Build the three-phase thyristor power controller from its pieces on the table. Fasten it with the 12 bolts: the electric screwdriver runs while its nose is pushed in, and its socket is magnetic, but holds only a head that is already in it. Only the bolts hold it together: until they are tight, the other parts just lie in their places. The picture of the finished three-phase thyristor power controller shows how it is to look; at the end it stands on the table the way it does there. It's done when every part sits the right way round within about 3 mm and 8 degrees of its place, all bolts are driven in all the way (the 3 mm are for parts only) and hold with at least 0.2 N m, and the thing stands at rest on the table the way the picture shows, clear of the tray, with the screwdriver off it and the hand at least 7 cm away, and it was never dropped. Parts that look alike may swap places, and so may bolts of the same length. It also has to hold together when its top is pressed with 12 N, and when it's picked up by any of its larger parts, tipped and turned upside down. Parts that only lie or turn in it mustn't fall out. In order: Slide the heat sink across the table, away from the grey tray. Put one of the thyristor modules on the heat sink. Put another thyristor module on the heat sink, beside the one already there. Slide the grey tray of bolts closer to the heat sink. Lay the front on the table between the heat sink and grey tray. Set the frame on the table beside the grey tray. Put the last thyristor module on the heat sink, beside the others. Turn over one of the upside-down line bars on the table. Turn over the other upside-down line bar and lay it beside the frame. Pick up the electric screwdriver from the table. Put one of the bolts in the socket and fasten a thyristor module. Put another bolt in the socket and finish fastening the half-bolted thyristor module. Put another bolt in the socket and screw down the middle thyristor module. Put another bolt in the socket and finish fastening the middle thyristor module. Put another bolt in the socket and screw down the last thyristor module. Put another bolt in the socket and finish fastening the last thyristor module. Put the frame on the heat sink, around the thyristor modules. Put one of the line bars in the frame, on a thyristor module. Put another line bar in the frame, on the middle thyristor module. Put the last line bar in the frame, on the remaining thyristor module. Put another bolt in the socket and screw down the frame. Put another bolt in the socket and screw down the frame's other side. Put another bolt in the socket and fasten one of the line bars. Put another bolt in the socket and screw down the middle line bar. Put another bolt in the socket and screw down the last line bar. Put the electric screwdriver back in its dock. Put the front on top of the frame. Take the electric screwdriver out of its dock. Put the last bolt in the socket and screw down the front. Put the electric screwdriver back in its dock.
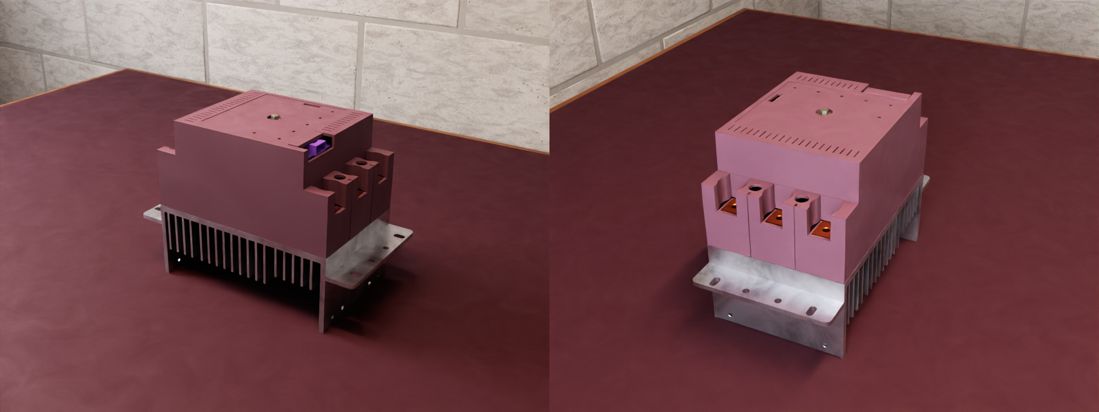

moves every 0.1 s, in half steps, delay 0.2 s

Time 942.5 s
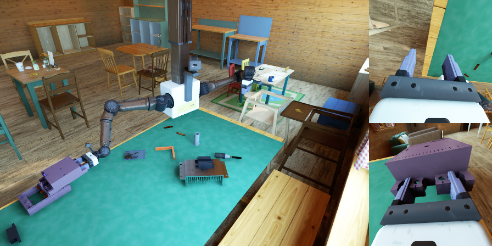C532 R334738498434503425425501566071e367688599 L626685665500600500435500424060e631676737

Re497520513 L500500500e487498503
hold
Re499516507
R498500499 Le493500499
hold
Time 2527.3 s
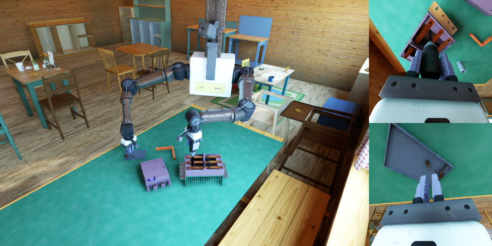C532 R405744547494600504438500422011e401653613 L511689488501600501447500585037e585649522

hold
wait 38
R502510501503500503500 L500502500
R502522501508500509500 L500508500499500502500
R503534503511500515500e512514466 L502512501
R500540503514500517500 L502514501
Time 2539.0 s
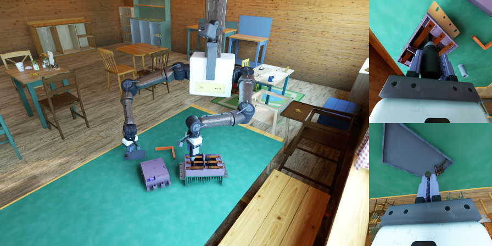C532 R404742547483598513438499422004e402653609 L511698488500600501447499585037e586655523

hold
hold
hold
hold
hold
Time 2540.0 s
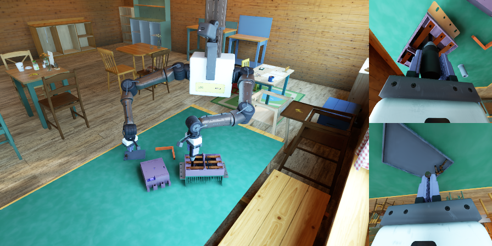C532 R405742547483598513438499422004e402653609 L511699488500600501447499585037e586655523

L500510500
hold
hold
hold
hold
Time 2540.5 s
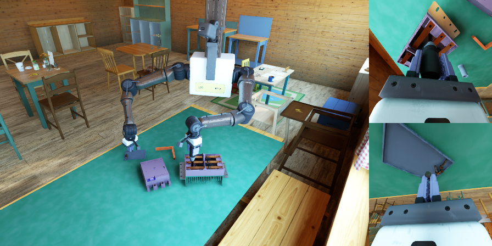C532 R405742547483598513438499422004e402653609 L511699488500600501447499585037e585655523

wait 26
L502506501
L502492501
L500474500
L498446499e502466491
L498414499
L500400497
L501402498
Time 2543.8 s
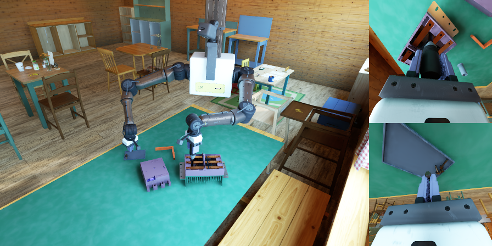C532 R405742548483598513438500422004e402653610 L511694489499600500447499585037e586652522

L502418501
L502440501
L500468500
hold
hold
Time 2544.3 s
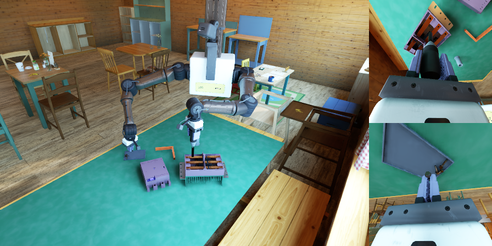C532 R404742547483598513438499422004e402653610 L512672488499600500447500585037e586641520

hold
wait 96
L499498502
R501500498498496499500 L490508512499504507500
R503502500497492497500 L476520529498510514500
R503504503494488495500 L462536549495516522500
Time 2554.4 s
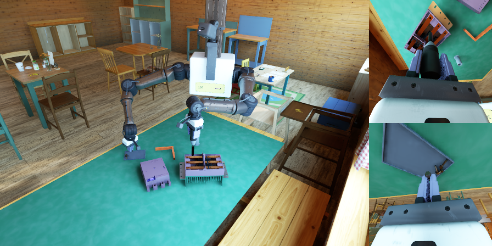C532 R405742547483598513438499422004e402653609 L512670488499600500447500585037e586640520

R504504501491484495500 L454548565493520528500e522552505
R504502501489480494500 L449554574490524534500
R507502501489480494500 L447552576489524535500
R507502501489480494500 L450554576488522534500
R506502499488482495500 L452556574486522533500
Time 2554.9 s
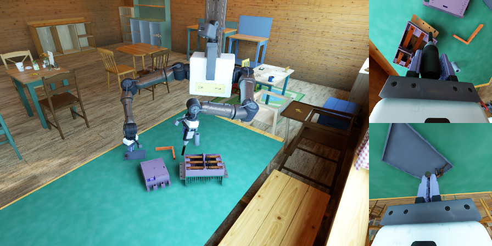C532 R405743547485599506446497416004e401652613 L503679500482598497459495591037e590651521

R507502501488482495500 L450556573486522533500
R510502500488480495500 L446554572483522533500
R510502500489480494500 L444552573480520533500
R510500500489482494500e495490512 L446552575480520533500
R512500502488482495500 L446552577480520533500
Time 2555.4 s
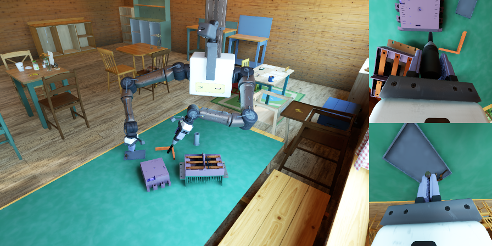C532 R408743548490599493464490407004e400651617 L488695521449586491481499598037e592669527

R512500502488480495500 L447550576479518532500
R512500505488480495500 L447548576476516532500
R512498505488482495500 L447548576476516532500
R513498506488482495500 L450550576474514531500
R515496504487482494500 L453552573474514531500
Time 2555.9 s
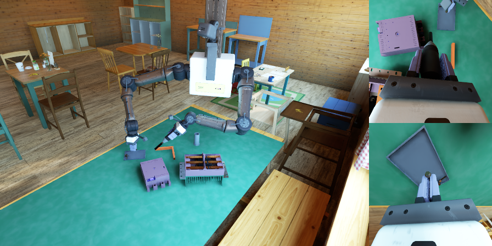C532 R411744548497598481480481404004e399650621 L474709541425565487496515599037e590687538

R515496504485482496500 L451546556480510525500
R515494504487482497500 L449534533486506517500
R512494505490484497500 L453522510
R510496503491488498500 L463516498
R507500501494492498500 L480510496
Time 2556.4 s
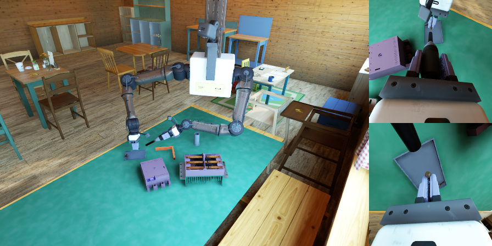C532 R414743549504596471493471404004e398648626 L463720556412545485500531595037e584702554

L494504498499500502500
hold
R500498500
hold
hold
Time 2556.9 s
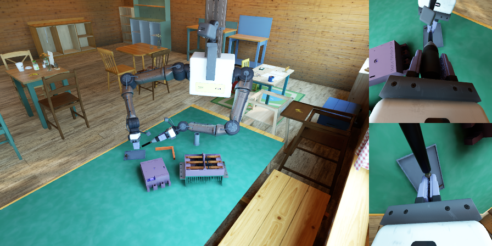C532 R416742550509594467500466406004e397648627 L456723556411543485500534594037e579702556

hold
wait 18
R500500500500500500504
R506496499
R511494499
R510492500
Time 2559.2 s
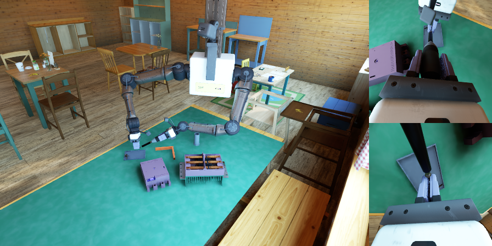C532 R416742550508594467500466406004e397648628 L456723556411543485500534594037e579702556

hold
R500498500
hold
hold
hold
hold
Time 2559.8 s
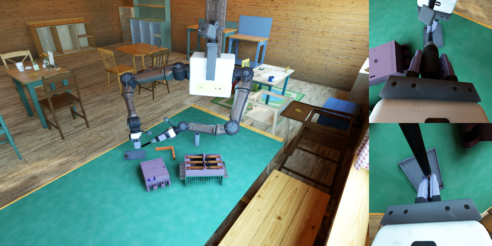C532 R418741550508594467500466406004e397647628 L456723556411543485500534594037e579702556

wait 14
R503498500
R506496499
R507496501
R509496502
R512496502
R513494500
R512494502
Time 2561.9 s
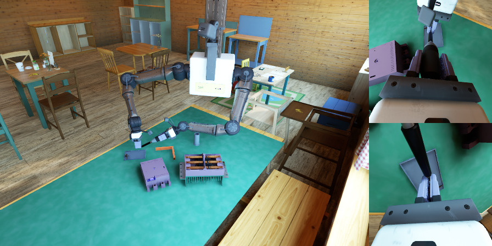C532 R419740550508594467500467406004e397647628 L457723556411542485500534594037e579702556

R510494500
hold
hold
hold
hold
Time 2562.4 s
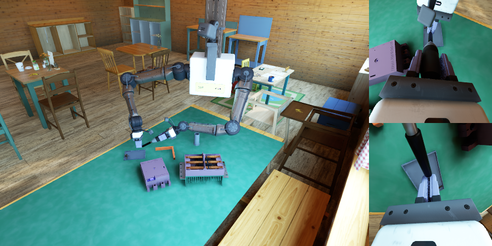C532 R420740551508594467500467406004e397647628 L457723556411543485500534594037e580702556

hold
hold
R504498498
R501500498
R500500497
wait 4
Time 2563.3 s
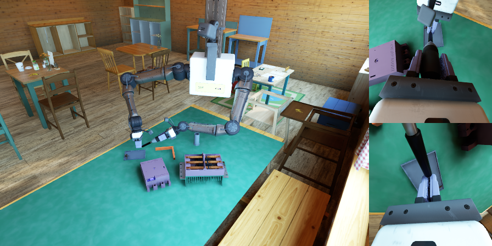C532 R420740550508594467500467406004e397647628 L457723556411543485500534594037e579702556

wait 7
R496502499
R487506497
R478510495
R478510495 L500496500
R487506497
R493504499
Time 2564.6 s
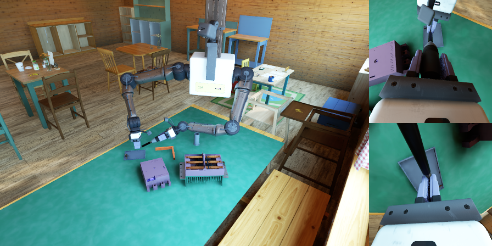C532 R418741550509594467500466406004e397648628 L456723556411543485500534594037e579702556

hold
hold
hold
hold
R500500500
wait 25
R504500501501498493500
R510500500501496483500
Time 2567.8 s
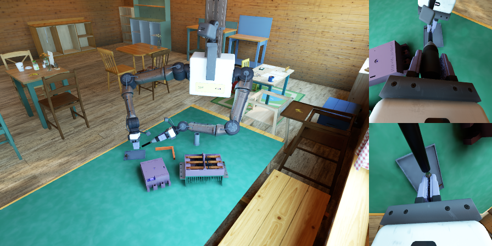C532 R416742549508594467500466406004e397648627 L456723556411543485500534594037e579702556

R512498502502494476500
R512498502502494473500
R507496501501496477500
R506496499
hold
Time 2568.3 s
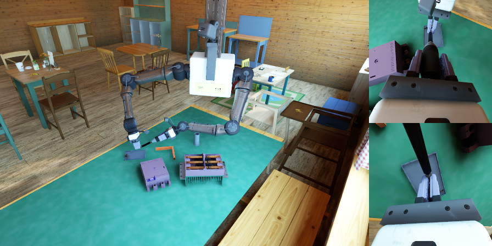C532 R418742550526591468498468405004e398648628 L456723556411543485500534594037e579702556

hold
hold
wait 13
R504498501
R507496501
R509494502
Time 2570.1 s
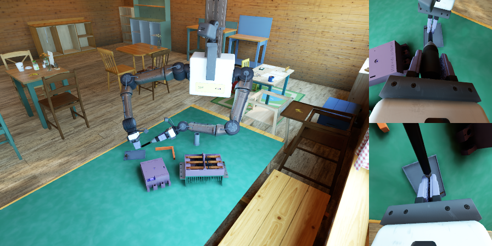C532 R419741550529590469497468405004e398648628 L456723556411543485500534594037e579702556

R507494501
R507496501
R507496501
R509496502
hold
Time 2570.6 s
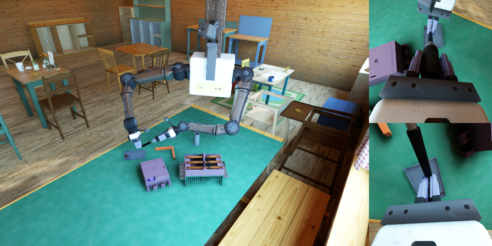C532 R421740550528591469497468405004e397648628 L456723556411542485500534594037e579702556

hold
R504498498
R505498497
R507500498
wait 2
R503498500
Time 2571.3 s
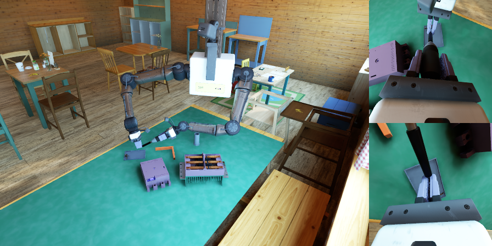C532 R421740550528591469498468405004e397648628 L457723556411542485500534594037e580702556

R500498500
R500500500
hold
hold
hold
hold
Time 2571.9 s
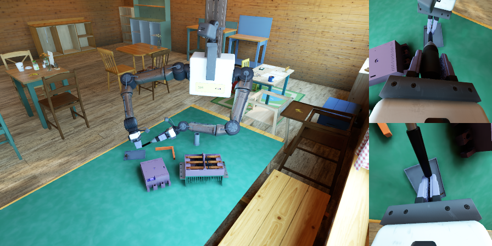C532 R421740550528591468497468405004e397648628 L457723556411542485500534594037e579702556

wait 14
R503500500500498500514
R503500500500498500508
R498502499 L502496501
R490506497500500497500 L517488504e515496492
R480512496 L529474496500500497500
R478512495 L533454476499502492500
R482508493499494502500 L533438454499502486500
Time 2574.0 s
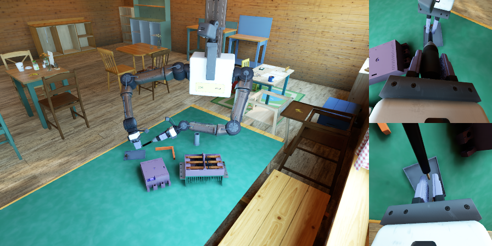C532 R419741550529590469498468405012e398648628 L459721557411543485500534594037e581702555

R488502493498484506500 L531428440498504480500
R495502493498476509500 L535428433498504477500
R502502494497468510503e501500483 L542430428499504476500
R505502494495464512500 L547432427499504476500
R504502493496462515500 L548432426499504473500
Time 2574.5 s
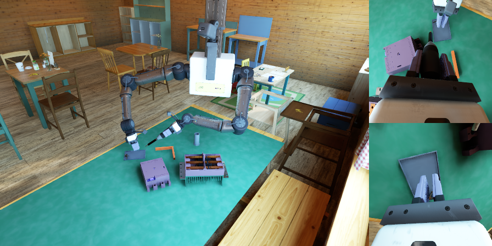C532 R416743548529591471511467406012e398650626 L468705544419557486508534594037e586686538

R502504491497462513500 L550434427499504473500
R499504492497464513503 L554436425500504474500
R498504493495464512495 L557438425500504474500
R498504493495464512500 L561440426500504472500
R496504492497462513500 L564442429500506472500
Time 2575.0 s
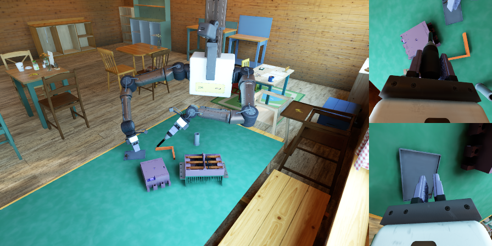C532 R417744547527593477543467416015e399650622 L480691527433573489518531593037e592660523

R495502491497462513500 L567444431500506472500
R492502491498464512500 L571446434500506472500
R488502493498464512500 L575450435501506470500
R485502490497464513500 L579452436503506471500
R483500489498464514500 L584454437503506471500
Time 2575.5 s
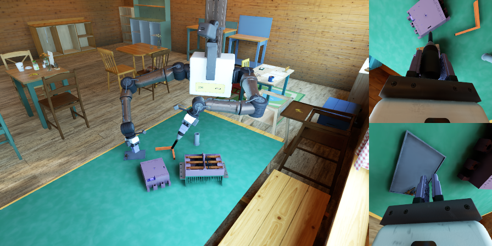C532 R416745544523596483574471439010e400652618 L499675508456589492532524592037e600642519

R482500487498462514500 L587456439503506468500e525448498
R481500489498462514500 L590462442503508468500
R478500489498464514500 L593466444503508468500
R476500488500464513500 L599476447504508467500
R475498487500464513500 L590492455505506473500e522476502
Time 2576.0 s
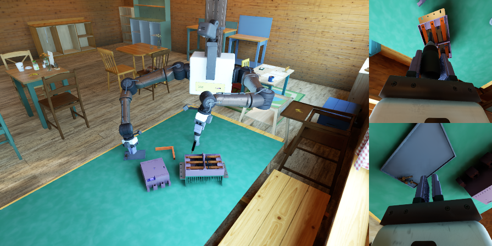C532 R411745541516598488593481468010e401653614 L521665492481598497543511590037e607629518

R475498487500464513500e503496481 L561522467504504480500
R471498489501464514500 L532548483502502488500
R467494486500464516500 L511564496
R469500487501466514500 L506566499
R476498491501472511500 L504550501
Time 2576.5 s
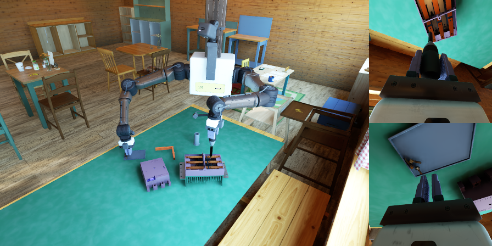C532 R404744538507599493600493501010e402652610 L537670484500600500547500588037e611626518

R482498493501482508500 L501530498
L500512497
R498500499502498501500
hold
hold
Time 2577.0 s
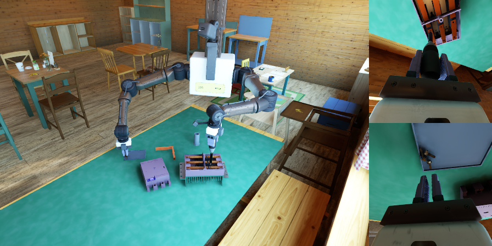C532 R399744536501600494598500518010e402653607 L537680484500600500547500588037e612632518

hold
hold
hold
hold
hold
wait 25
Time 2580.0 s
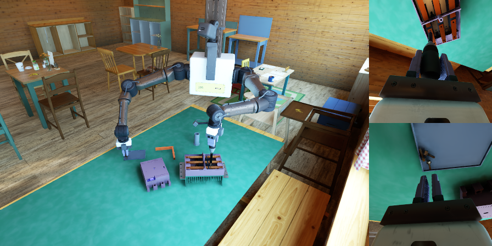C532 R400744536501600495598500518010e402653607 L537680484500600500547500588037e612632518

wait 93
R498504499497500500500
R500514497491502498500 L500504500498500499500
R498526499484502497500 L501510498
R498536499480502496500 L500516500
R500536500480504496500 L500512500
R501530498487502497500 L498506499
R500520500
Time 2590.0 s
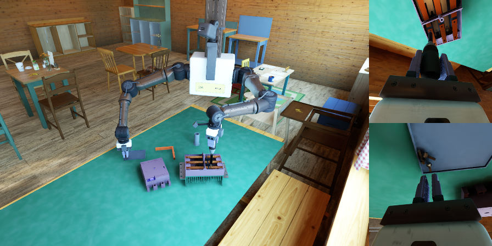C532 R399749536503599485598500517010e402655609 L538682484500600500547500588037e612633518

R501516498
R501514498
R501510498
hold
R500504500
